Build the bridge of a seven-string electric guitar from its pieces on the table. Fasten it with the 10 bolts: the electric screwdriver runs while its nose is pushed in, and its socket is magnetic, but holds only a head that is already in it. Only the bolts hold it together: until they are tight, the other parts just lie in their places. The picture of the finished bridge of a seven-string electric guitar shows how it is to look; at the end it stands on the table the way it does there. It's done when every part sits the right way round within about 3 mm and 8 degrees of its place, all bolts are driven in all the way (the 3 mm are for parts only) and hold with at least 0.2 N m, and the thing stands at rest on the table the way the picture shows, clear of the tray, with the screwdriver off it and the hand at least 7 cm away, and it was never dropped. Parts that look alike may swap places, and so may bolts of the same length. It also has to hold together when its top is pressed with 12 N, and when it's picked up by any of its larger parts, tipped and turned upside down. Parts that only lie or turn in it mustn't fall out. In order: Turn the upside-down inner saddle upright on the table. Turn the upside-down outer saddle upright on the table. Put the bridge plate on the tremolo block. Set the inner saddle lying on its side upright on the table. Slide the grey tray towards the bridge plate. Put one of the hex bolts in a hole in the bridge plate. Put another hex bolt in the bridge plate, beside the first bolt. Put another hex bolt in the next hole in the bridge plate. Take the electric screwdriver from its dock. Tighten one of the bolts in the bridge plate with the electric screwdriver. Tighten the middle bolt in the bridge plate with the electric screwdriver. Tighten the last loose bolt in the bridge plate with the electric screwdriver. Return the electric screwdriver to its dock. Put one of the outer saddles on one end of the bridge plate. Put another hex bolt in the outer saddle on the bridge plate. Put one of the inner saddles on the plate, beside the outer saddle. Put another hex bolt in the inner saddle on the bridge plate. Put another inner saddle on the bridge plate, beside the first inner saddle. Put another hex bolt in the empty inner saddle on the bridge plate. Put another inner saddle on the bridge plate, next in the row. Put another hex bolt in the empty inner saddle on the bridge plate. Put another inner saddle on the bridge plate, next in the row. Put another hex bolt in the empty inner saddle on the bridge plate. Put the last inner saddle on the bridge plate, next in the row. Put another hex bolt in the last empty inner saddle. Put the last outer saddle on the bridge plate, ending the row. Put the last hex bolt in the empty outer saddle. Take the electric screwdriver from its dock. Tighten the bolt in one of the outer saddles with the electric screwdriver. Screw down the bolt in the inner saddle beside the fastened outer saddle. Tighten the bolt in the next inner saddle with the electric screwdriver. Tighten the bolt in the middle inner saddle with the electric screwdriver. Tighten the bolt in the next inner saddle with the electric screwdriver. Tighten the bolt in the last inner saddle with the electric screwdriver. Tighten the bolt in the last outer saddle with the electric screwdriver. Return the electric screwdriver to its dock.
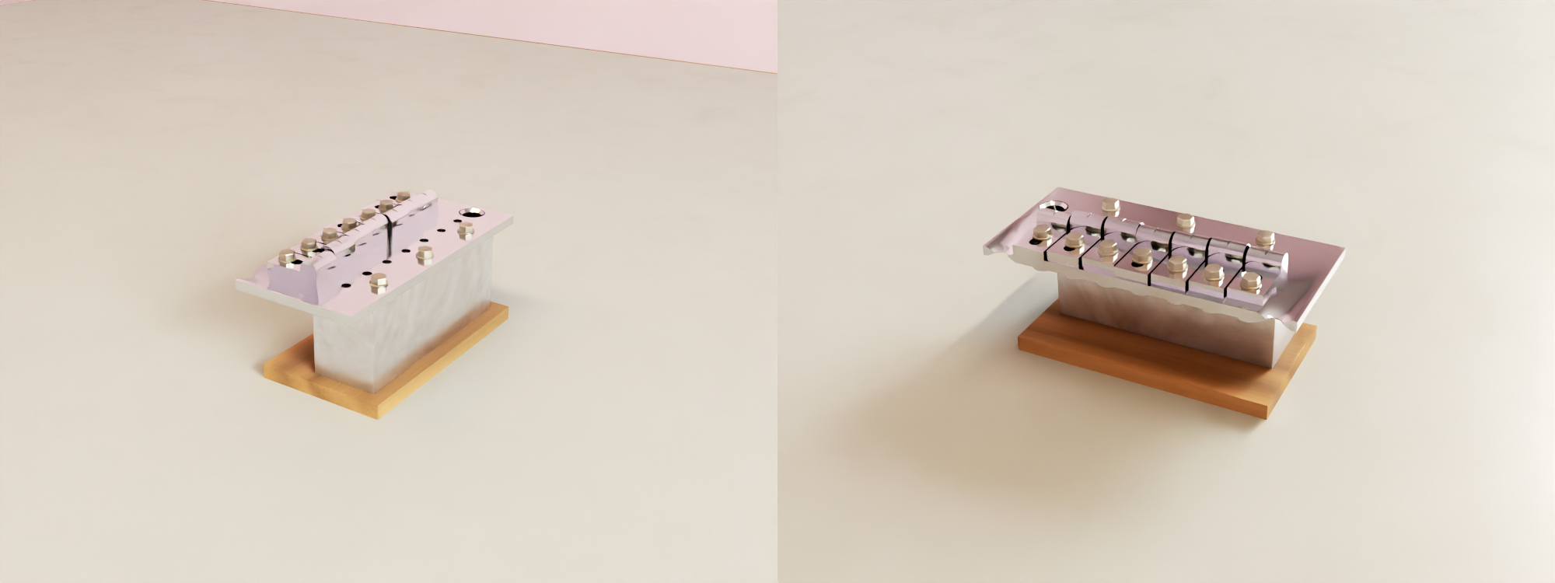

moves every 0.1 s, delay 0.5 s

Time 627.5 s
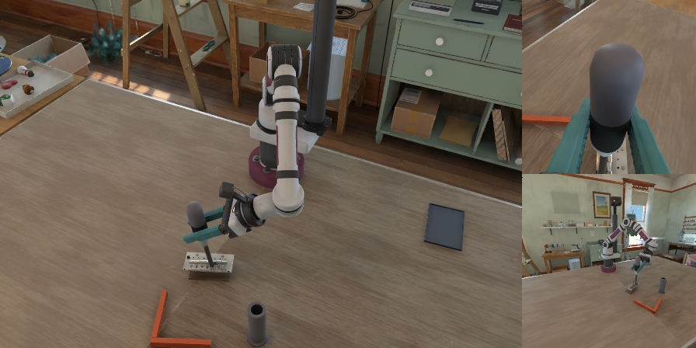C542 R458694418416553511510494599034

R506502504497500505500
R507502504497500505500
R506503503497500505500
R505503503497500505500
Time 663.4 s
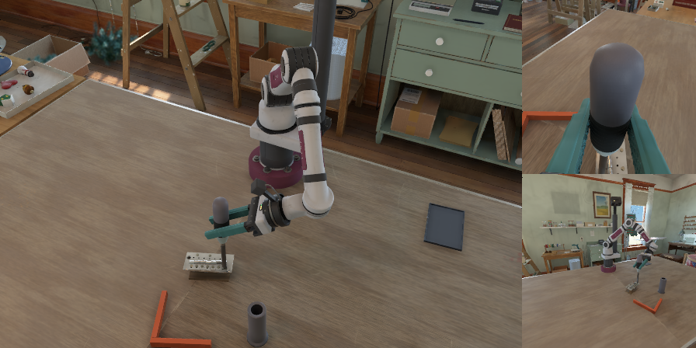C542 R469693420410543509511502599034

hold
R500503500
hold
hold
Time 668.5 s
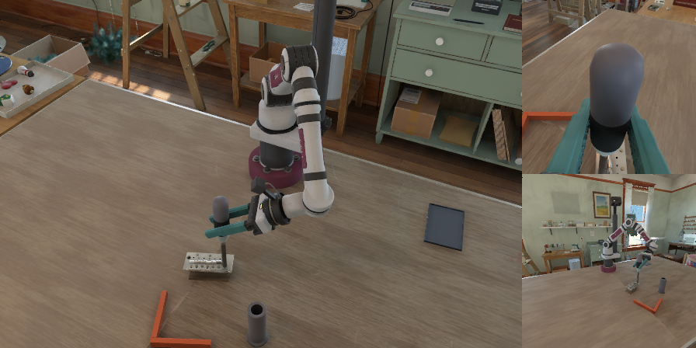C542 R470693420410543509511502599034

R501500500
R501498500
R500498500
hold
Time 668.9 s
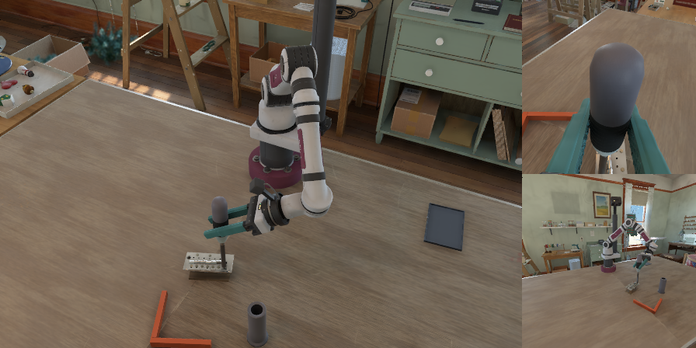C542 R469693420410544509511502599034

hold
hold
hold
hold
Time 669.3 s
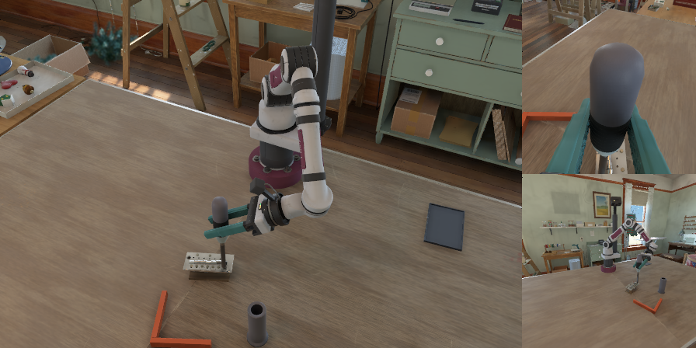C542 R469693420410543509511502599034

hold
hold
hold
hold
hold
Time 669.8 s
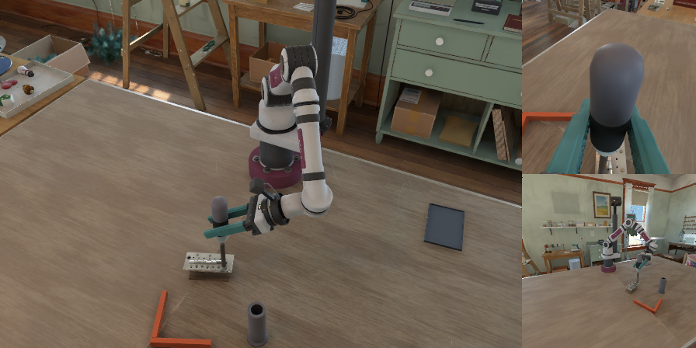C542 R469693420410544509511502599034

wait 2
R500500500
R500501500
R500502500
R500502500
R500503500
R500503500
R500503500
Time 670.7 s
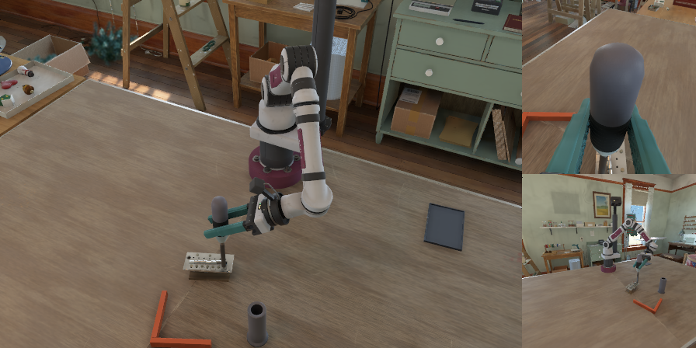C542 R469693420410544509511502599034

R500503500
R500503500
R500503500
R500503500500500500500
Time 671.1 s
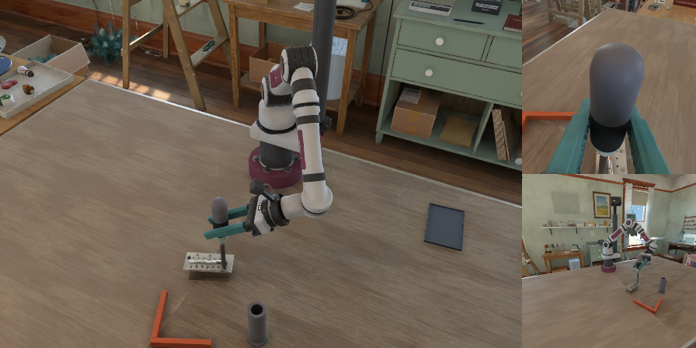C542 R469693420410543509511502599034

hold
hold
hold
hold
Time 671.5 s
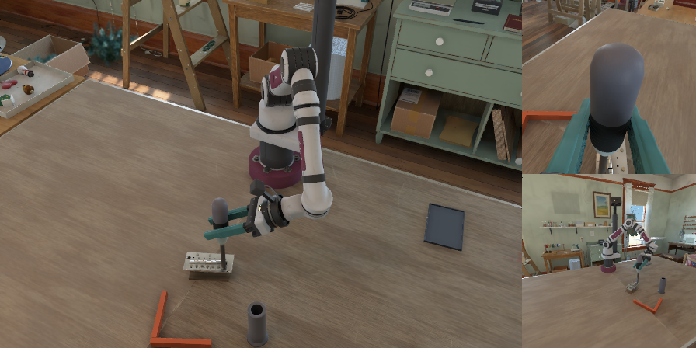C542 R469694420410543509511502599034

hold
hold
hold
hold
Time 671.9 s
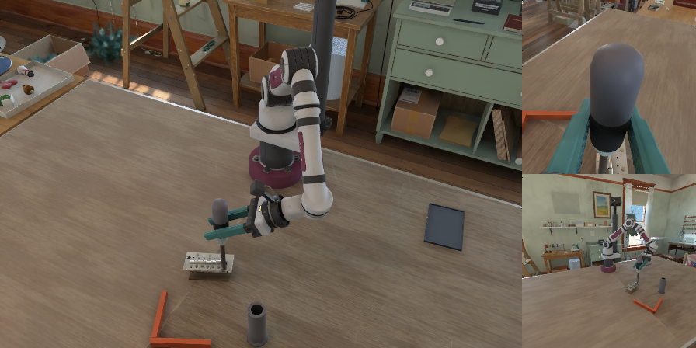C542 R469694420410543509511501599034

R500503500
R499503500
R499503500
hold
